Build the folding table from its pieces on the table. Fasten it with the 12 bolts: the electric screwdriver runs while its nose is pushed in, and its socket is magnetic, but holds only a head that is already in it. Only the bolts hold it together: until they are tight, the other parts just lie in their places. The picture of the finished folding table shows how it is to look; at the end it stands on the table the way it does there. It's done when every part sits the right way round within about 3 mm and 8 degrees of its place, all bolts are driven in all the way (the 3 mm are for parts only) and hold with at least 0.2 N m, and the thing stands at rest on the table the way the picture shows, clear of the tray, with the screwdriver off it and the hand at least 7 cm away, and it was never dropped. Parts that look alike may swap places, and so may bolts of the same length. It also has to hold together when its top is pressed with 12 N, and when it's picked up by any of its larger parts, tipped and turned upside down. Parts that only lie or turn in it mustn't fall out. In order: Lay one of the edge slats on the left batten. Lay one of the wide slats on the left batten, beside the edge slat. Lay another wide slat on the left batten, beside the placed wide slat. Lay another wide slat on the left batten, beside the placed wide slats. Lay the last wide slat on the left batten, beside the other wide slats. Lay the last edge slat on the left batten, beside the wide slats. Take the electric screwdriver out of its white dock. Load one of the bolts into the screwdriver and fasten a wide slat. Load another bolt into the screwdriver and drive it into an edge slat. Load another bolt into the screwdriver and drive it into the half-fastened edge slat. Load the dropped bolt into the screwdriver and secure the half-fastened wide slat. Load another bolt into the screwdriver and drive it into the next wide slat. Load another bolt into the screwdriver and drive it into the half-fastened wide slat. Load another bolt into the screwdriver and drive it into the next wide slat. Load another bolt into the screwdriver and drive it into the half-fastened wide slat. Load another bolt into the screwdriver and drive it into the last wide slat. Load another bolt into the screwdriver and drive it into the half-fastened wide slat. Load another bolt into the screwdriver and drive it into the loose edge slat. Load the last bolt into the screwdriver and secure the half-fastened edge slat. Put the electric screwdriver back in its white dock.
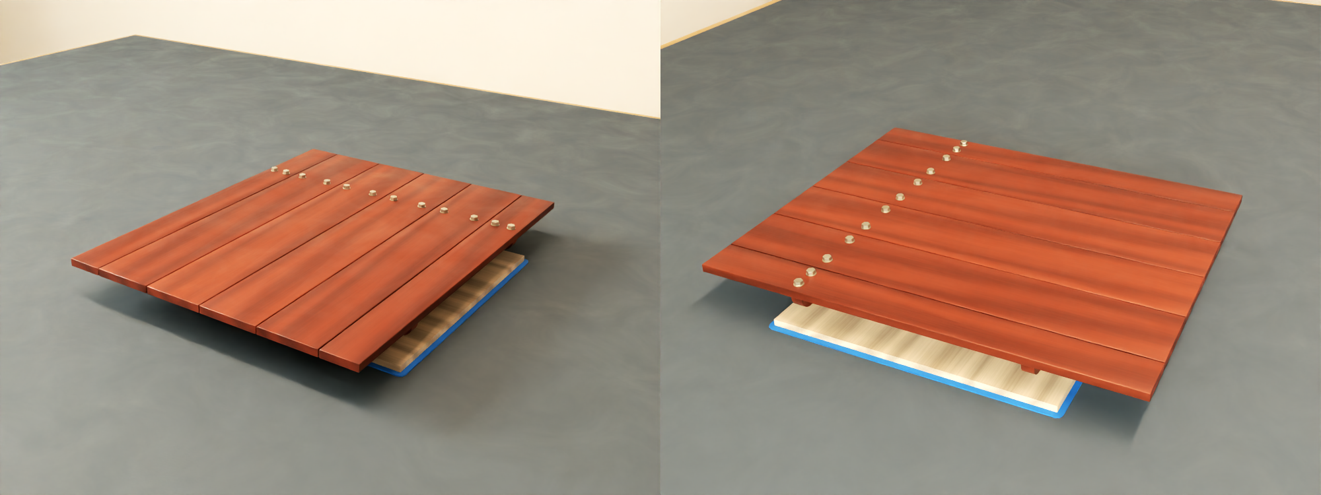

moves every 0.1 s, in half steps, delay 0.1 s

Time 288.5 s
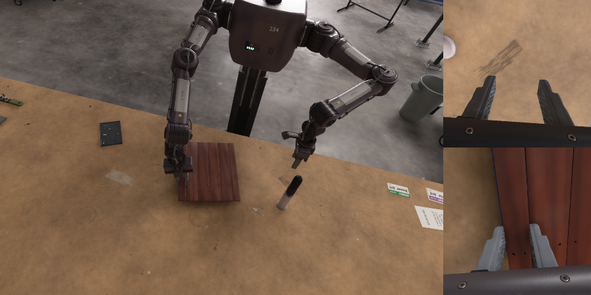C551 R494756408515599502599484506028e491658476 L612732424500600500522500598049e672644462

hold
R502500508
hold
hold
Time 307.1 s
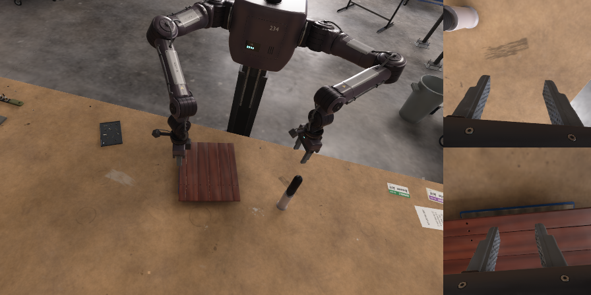C551 R490740422501600500495500600041e468636486 L610712418500600500468500595062e668626460

L483440440500444500500e444436480
L485438439500442500500e437438483
L485436439499440498500e431442484
L484436437499440498500e426454484
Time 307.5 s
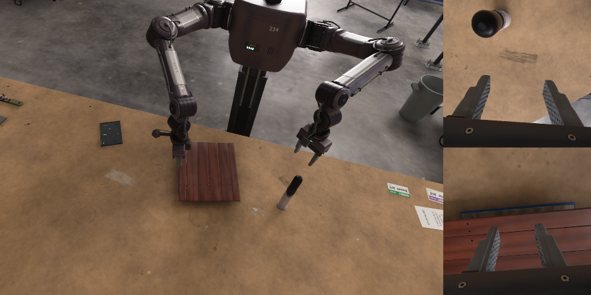C551 R490740422501600500495500600041e468636486 L607699403501600500430500571062e656612457

L483442440500440500500e426468484
L484454448500442500500e431482484
R501498502 L488478459499444498500
L492508473500446500500
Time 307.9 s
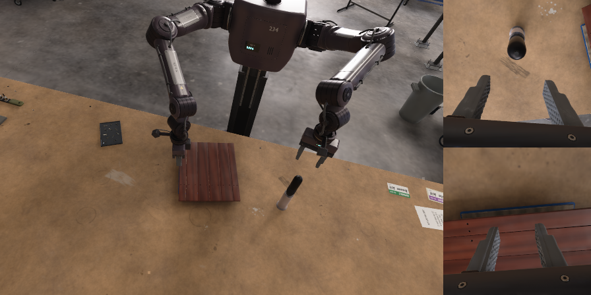C551 R489740422501600500495500600041e468635486 L603689391501600500406501533062e642607454

L496534486498448501500
L499546498497452499500
L502540504500466500500
L502524504500482500500
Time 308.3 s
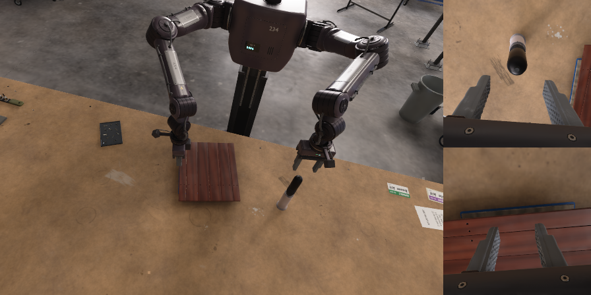C551 R490740422501600500495500600041e468635486 L602698389501600500400501499062e642614451

L500510504498492501500
hold
hold
hold
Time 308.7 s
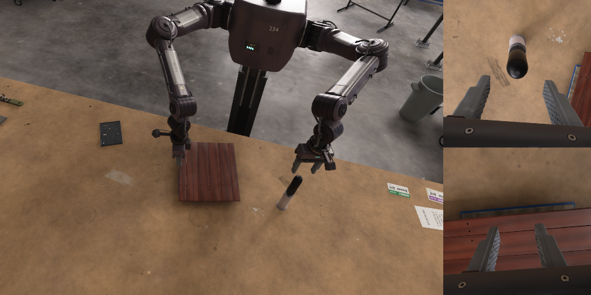C551 R490740422501600500495500600041e468635486 L602699389500600500400500495062e643615451

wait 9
L501504502
L500512500
L500526500e486510493
L503540501
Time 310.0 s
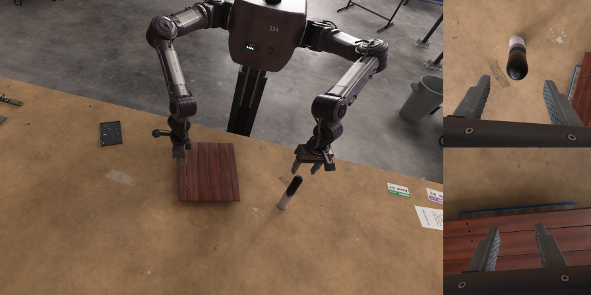C551 R490740422501600500495500600041e468635486 L602702388500600500400500495062e642616451

L503550501
L503558501
L502562504
L502560504
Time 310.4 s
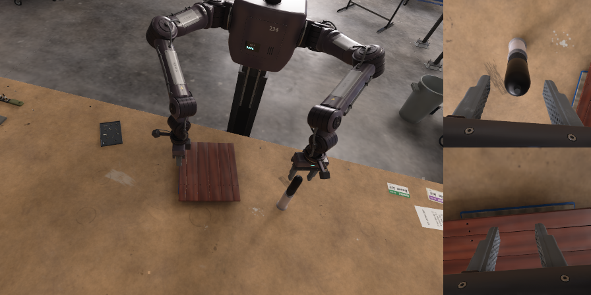C551 R490740422501600500495500600041e468635486 L603715388500600500400500495062e642622449

L502550504
L499538503
L499524503
L499514503
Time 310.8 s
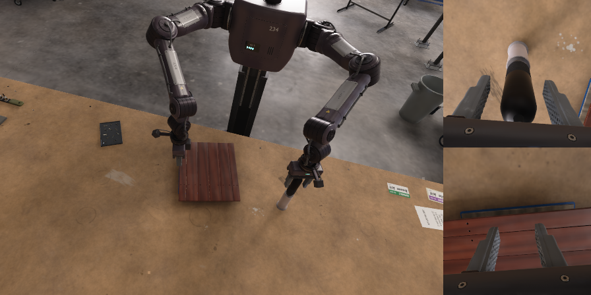C551 R490740422501600500495500600041e468635486 L603724388500600500400500495062e641628448

L499504503
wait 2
L502498504500500500460
L501498502500500500460
L501498502500500500460
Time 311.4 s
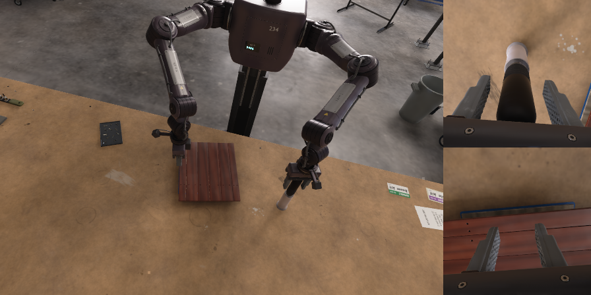C551 R489740422501600500495500600041e468635486 L602725388500600500400500495062e641628447

hold
hold
L502498504500500500460
L502498504500500500460
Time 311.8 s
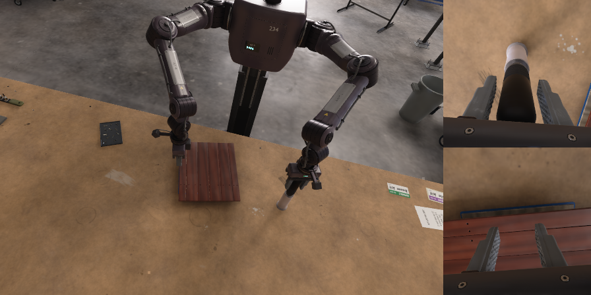C551 R489740422501600500495500600041e468635486 L602725388500600500400500495033e641628447

hold
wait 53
R502498504 L500496504
R508500512500498500500 L500486504
R517502523500494500540 L500470504
